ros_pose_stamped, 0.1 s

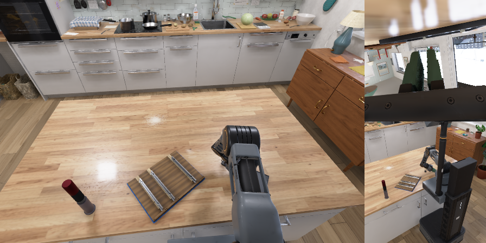R 456 -188 47, -58 -65 -50, 75 -66 0, 10. Base. Camera 23 161 829, 73 -5 -68, -7 -100 0
pose: {position: {x: 0.4564, y: -0.1878, z: 0.0465}, orientation: {x: 0.789, y: 0.355, z: -0.458, w: 0.205}}
gripper: {position: 0.0096}
base: {forward: 0.0000, left: 0.0000, turn_left: 0.000}

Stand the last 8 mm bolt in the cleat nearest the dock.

pose: {position: {x: 0.4455, y: -0.2000, z: 0.0434}, orientation: {x: 0.788, y: 0.358, z: -0.457, w: 0.207}}
gripper: {position: 0.0098}
